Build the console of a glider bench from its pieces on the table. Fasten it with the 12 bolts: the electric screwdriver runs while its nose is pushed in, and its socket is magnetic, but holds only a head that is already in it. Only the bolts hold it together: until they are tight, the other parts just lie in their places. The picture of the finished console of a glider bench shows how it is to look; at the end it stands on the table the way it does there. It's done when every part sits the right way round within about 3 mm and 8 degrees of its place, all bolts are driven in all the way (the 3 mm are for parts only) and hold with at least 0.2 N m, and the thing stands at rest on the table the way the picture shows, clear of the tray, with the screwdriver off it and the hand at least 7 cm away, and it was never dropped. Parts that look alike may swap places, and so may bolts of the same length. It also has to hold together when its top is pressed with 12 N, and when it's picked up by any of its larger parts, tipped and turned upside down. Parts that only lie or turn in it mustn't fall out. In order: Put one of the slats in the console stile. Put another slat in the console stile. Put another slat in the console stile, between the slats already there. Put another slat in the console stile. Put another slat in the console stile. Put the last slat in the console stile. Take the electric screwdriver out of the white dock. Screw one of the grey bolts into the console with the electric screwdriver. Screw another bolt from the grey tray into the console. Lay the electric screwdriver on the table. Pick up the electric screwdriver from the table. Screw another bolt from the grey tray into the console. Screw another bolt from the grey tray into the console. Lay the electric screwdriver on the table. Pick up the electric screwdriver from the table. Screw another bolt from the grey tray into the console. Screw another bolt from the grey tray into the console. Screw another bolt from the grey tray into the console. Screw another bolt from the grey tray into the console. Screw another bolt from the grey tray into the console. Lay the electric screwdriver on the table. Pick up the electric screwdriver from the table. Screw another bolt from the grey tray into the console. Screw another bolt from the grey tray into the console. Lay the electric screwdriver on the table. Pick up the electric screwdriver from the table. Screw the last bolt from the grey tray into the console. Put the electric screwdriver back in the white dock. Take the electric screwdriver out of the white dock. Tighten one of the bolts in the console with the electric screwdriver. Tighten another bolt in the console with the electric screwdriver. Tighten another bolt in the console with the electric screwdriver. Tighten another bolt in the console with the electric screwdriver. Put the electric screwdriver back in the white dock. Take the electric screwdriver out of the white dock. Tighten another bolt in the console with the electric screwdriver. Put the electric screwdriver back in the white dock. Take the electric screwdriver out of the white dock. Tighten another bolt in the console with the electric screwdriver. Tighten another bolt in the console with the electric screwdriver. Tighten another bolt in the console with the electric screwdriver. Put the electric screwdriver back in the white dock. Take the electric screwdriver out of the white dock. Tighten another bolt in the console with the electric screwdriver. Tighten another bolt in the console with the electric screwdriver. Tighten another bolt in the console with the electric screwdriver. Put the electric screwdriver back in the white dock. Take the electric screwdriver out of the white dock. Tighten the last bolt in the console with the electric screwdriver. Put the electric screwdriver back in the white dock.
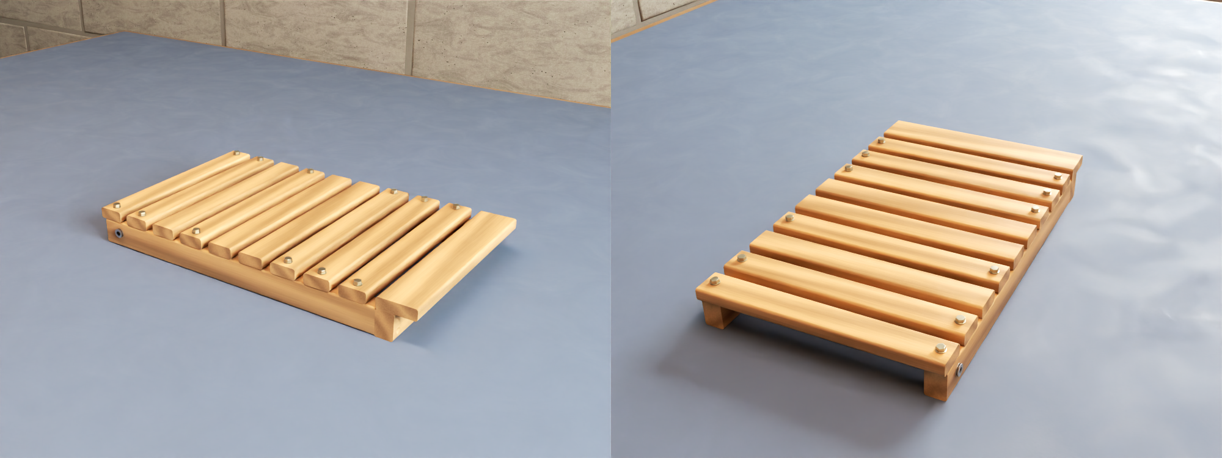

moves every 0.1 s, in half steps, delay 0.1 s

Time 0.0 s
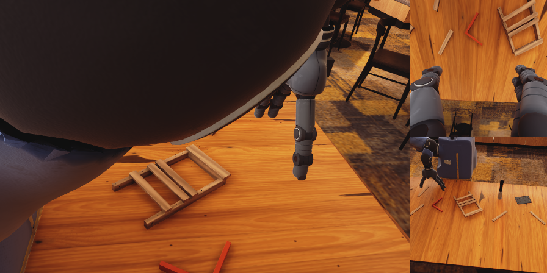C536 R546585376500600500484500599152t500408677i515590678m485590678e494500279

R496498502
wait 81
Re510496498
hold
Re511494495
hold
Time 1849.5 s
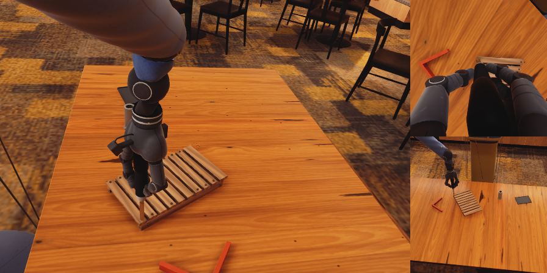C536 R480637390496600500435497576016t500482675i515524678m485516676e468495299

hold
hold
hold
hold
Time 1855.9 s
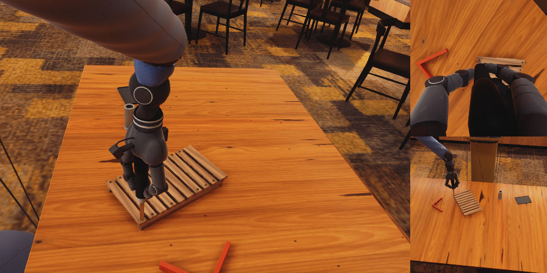C536 R480639390495600500435497576015t500482674i515524678m485516676e468497299

R496522500
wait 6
R495520498
hold
hold
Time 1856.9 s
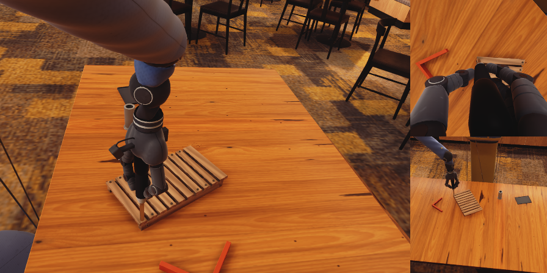C536 R480639390495600501435497576015t500482674i515524678m485516676e468497299

R496520500
hold
Re409768424
hold
hold
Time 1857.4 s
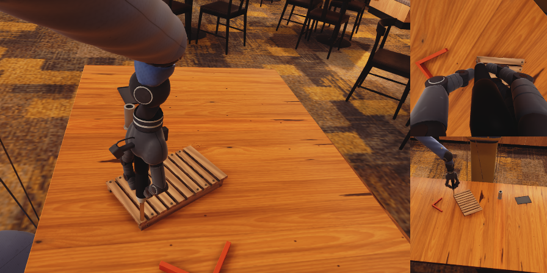C536 R480639392495600501435496576015t500483674i515524678m485516676e467502298

hold
hold
hold
hold
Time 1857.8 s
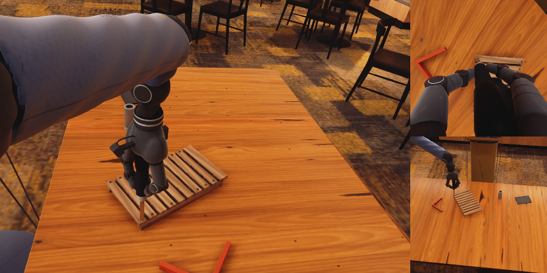C536 R480639390495600501435496576015t500483674i515524677m485516676e457529290

hold
hold
hold
hold
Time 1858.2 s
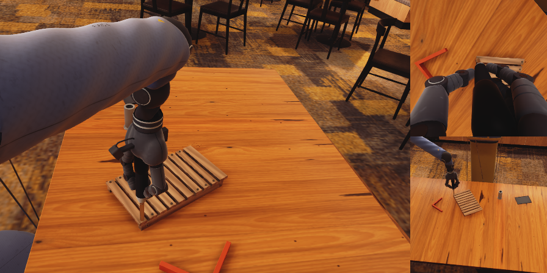C536 R480639390495600502435496576015t500483674i515524677m485516676e457529289

hold
hold
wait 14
R497512497e503498503
R497498497e510476502
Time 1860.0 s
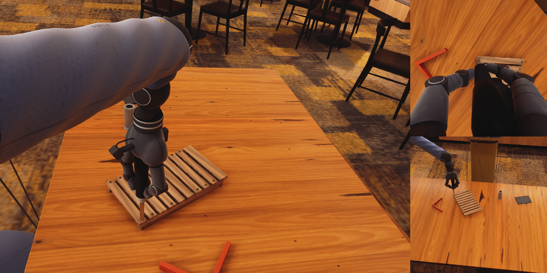C536 R480639390495600502435496576015t500483674i515524678m485516676e457528289

R493490490503500497500e495460478
R489492474518500492500e450466428
R483498464530500489500
R480502458536498487500
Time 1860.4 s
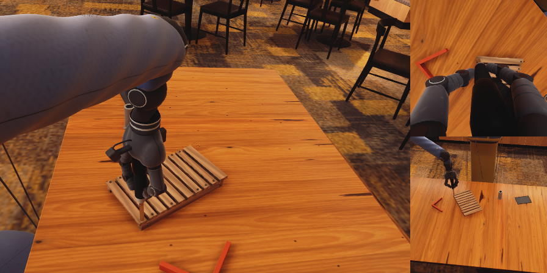C536 R479638388498600507435493576015t500483674i515524678m485516676e453522282

R483506460536496487500
R486508462536496487500i500480493
R490506467531496487500
R494502476524498490500
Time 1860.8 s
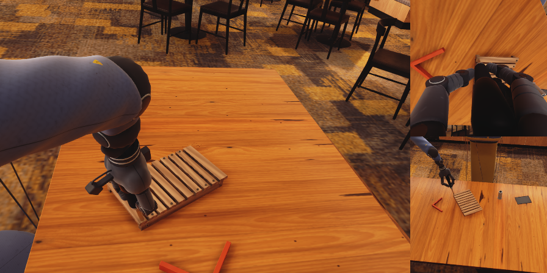C536 R476640379507593535432479570015t500482674i515524678m485516676e424522256

R498490490
R500476504497500499500t500517492
R507472521490502502500
R514482538493502505500e549500533
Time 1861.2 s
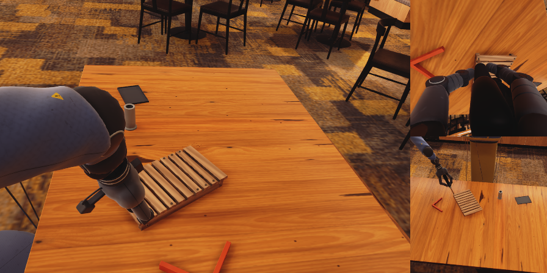C536 R476638377509591541430476568015t500482675i515524678m485516676e420521253

R522492558495500509500
R534494579494500511500
R539492596492500512500
R544492603492500512500m500490496
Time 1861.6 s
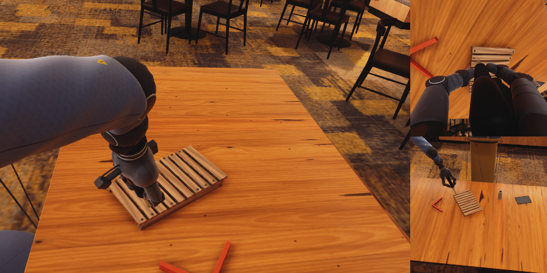C536 R481636389504593537432475569015t500482675i515524678m485516676e435523264

R544490603492498512500
R541492602490498513500e592506613
R539492603490500513500e590492618
R539492603491500510500e582488622
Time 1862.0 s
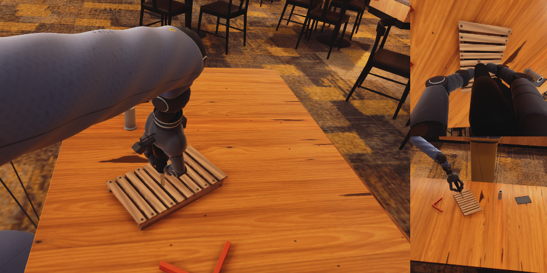C536 R492635414493595531435472570015t500482675i515524678m485516676e462525295

R539494601491500510500
R543492601492500512500
R541496598492500512500e556500626
R539496592493500509500
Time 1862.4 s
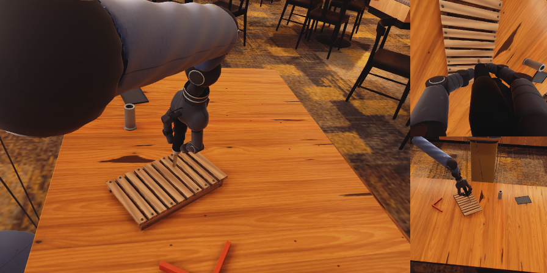C536 R500635433485595526437471572015t500482675i515524678m485516676e473525315

R531496578494500507500
R518500553495500504500
R510500528
R501498508500500500500
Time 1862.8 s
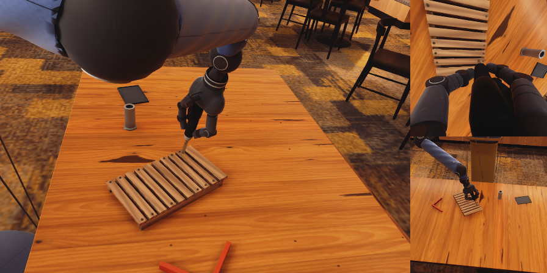C536 R507636450478595521439469573015t500482675i515524678m485516676e481525337

hold
hold
hold
hold
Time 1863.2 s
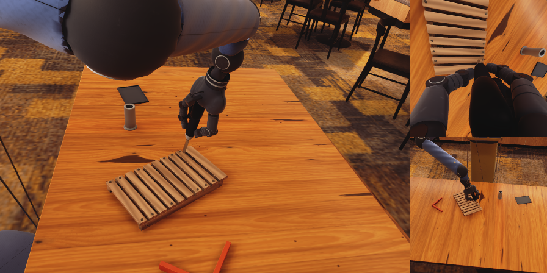C536 R507636451478595522439469573015t500482675i515524678m485516676e481525338

hold
hold
R498496501
hold
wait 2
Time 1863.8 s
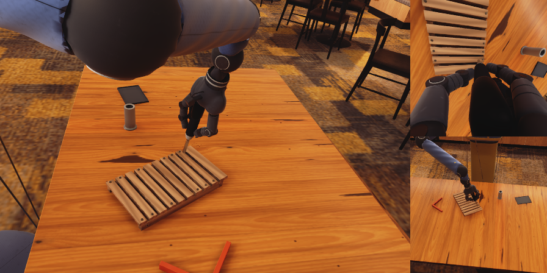C536 R508636451478595522439469573015t500482675i515524678m485516676e481525338

Rm500491496
hold
hold
hold
hold
hold
hold
hold
hold
hold
hold
hold
Rt500518492
hold
hold
Rm500491497
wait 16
R495496504
R491498510498500501500
R488500514499500503500
R488500514
R491500510501500502500
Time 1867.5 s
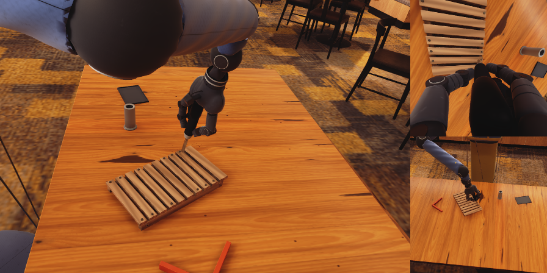C536 R506637453477595521439469573015t500482675i515524678m485516676e481526341

R494498507
hold
hold
hold
hold
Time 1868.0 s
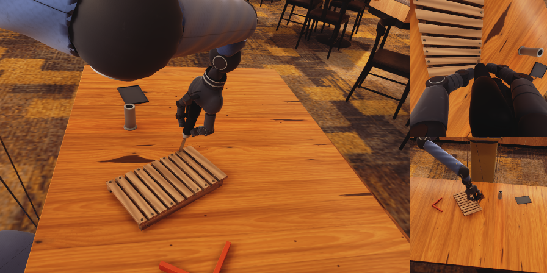C536 R505637454476595522439468573015t500482675i515524678m485516676e481527341

hold
R498496501t500518491
R498500501
R498502501
R498502501
R497498503
R494496507
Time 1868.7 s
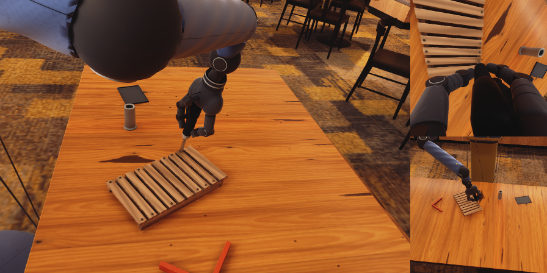C536 R505639454476595522439468573015t500482674i515524678m485516676e481528341

R492496508
R492496506
R493496505
hold
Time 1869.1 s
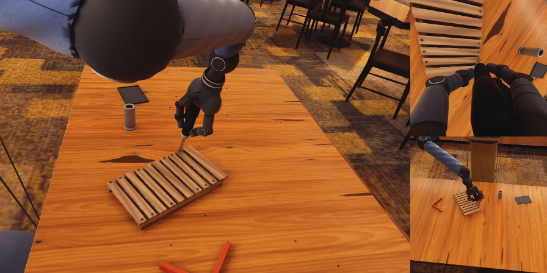C536 R504639455476595522439468573015t500482674i515524678m485516676e481528342

R489494511491498495500e513476529
R478488525480498484500e524446562
R472486536473498477500e524444583
R471488534472498475500e521448595
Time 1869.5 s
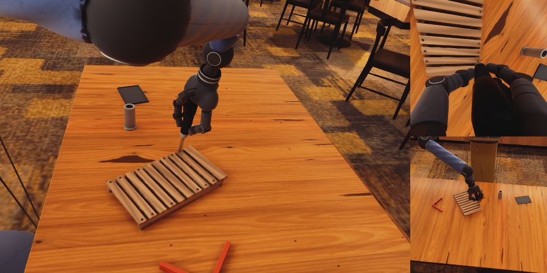C536 R502638458483598512437480575015t500482674i515524678m485516676e485519352

R479490522480498483500e514454574
Re508466538
hold
hold
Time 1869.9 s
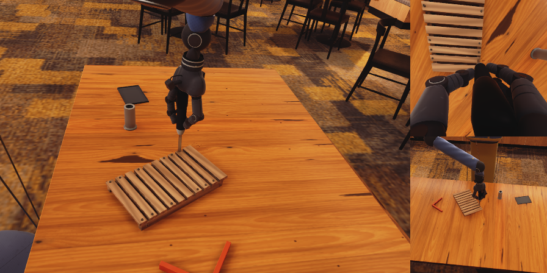C536 R499637461494600500435495576015t500482674i515524678m485516676e487513362

hold
Rm500491497
hold
hold
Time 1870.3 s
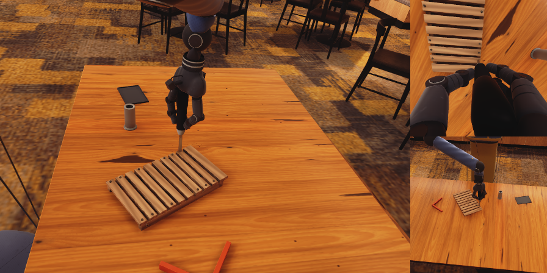C536 R499637461493600501435495576015t500482674i515524678m485516676e487512362

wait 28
Rt500517492
hold
hold
hold
hold
hold
hold
hold
hold
hold
hold
Ri500479492
hold
hold
hold
hold
hold
hold
hold
hold
hold
hold
hold
R498496501
R496512502
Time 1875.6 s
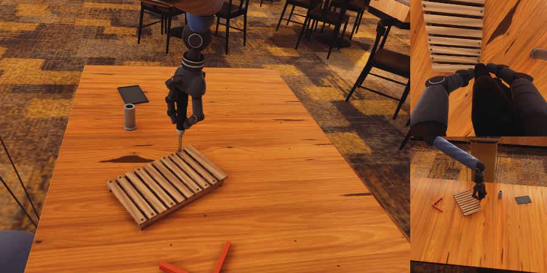C536 R499637461493600501435495576015t500482674i515524678m485516676e487512362

R496528502e498516512
R497524499
R497520499t500516493i500481493m500489495
hold
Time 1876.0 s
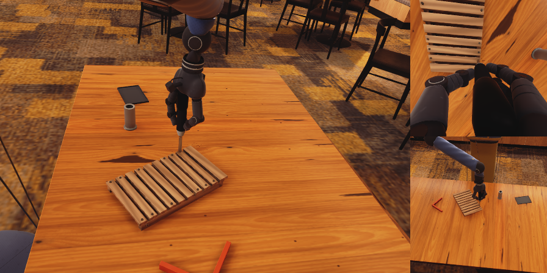C536 R499639461493600501434495575015t500483674i515524678m485516676e487513363

hold
hold
R495518498
hold
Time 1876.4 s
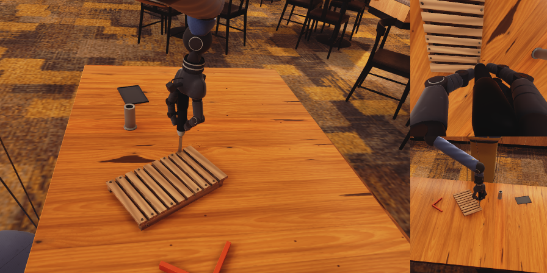C536 R499639461493600501435495576015t500483673i515524677m485515675e487513363

hold
hold
hold
hold
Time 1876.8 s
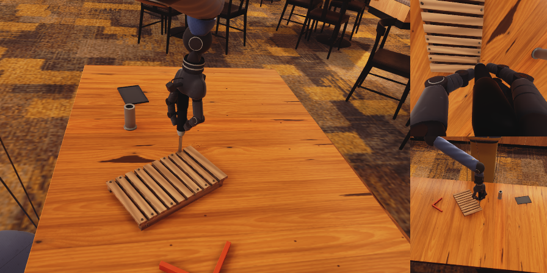C536 R499639461493600501435495576015t500483673i515524677m485515675e487513363

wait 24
R495512498
R495498498
R486492497501500491500
R470494495502502475500
R457500492505502465500
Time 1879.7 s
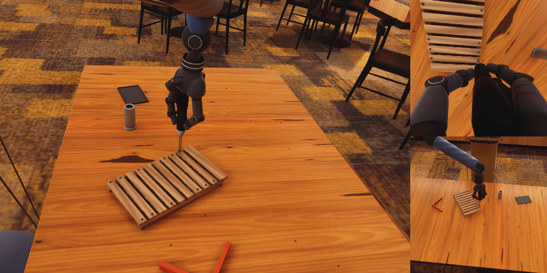C536 R499638461495600501435496576015t500482674i515524678m485516675e487512361

R453504492506502463500
R453508492506502463500
R454510494506504463500e499514503
R460510493506504467500
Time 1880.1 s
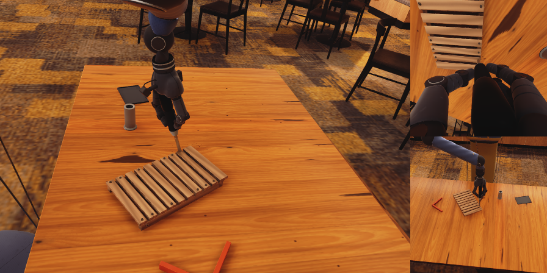C536 R491639460522597506437509577015t500482674i515524678m485516676e486513357

R472504497503504477500
R489490500501502491500
R505476502498498505500
R503468507498498510500
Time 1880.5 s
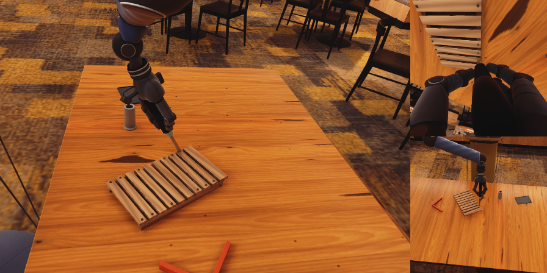C536 R486639459537593508441517579015t500482674i515524678m485515676e486513358

R489462515e505476511
R470452526m500490496
R455434537498500501500
R447426549497500503500e506430565
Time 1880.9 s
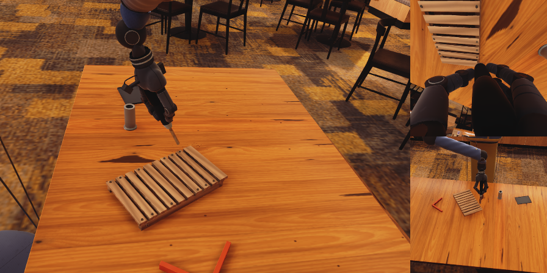C536 R484632462534594508440515578015t500482674i515524678m485515676e487509361

R444434557497500508500e503390588
R445448565497500514500e497396590
R445466569496498521500
R447480570494498527500e494494557
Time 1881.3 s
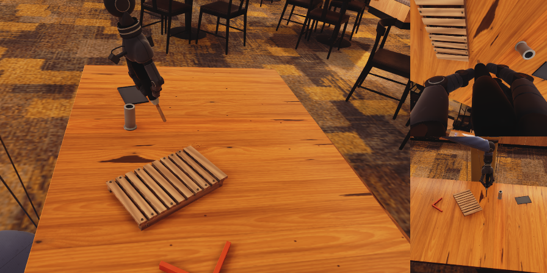C536 R472618473529595507439513578015t500482674i515524678m485515676e488490380

R451484573494498527500
R449490574496498526500
R450490576496498526500
R452496571496498526500e491520556
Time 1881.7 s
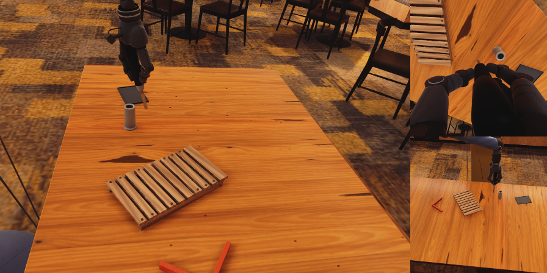C536 R461616489510599503436504577015t500482674i515524678m485515676e486490393

R456504564497498523500e488498557
R469512546498500516500e487486547
R484522520
R498514505
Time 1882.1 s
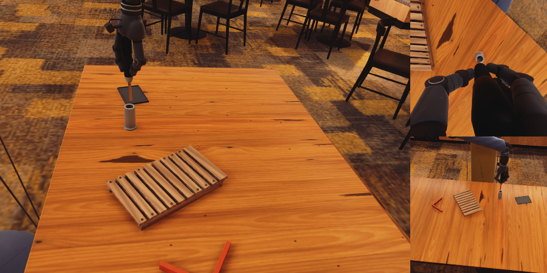C536 R452618502494600500435496576015t500482674i515524678m485515676e483491407

hold
hold
R497498499
hold
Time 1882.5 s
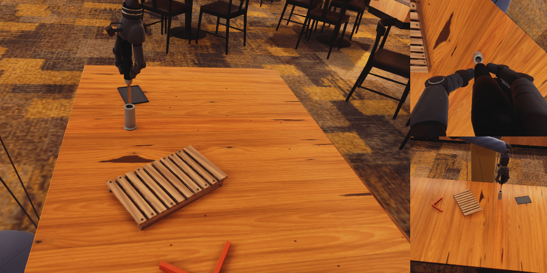C536 R452620502493600500435496576015t500482674i515524678m485515676e483492407

hold
hold
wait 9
R497502503501500502500
R499516503500498504500t500517493
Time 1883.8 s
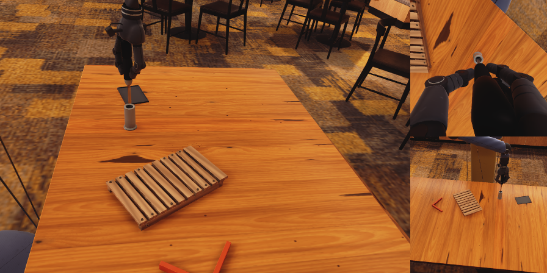C536 R452620502493600500435495576015t500482674i515524678m485515675e483493406

R499532503498498505500
R499546503
R499552503
R498558501
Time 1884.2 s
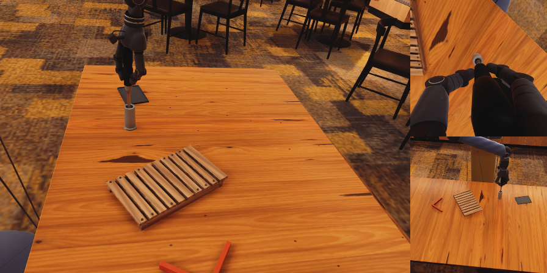C536 R452627503490600499435494576015t500482674i515524678m485515676e483498407

R496554502500500500500e497538508
R496544502
R496530502
R496520502
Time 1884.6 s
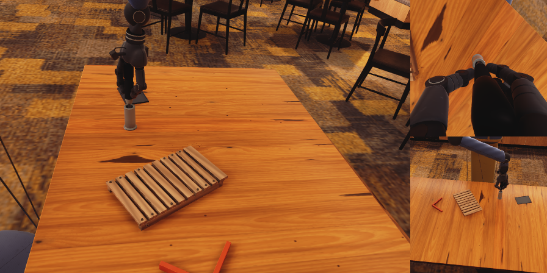C536 R452641502490599499435494576015t500482674i515524678m485515676e483507409

R496514502t500510496i500488496m500494498
R498506501t500502500i500498500m500499500
Rt500499500i500501500m500501500
Rt500498500i500502500m500503500
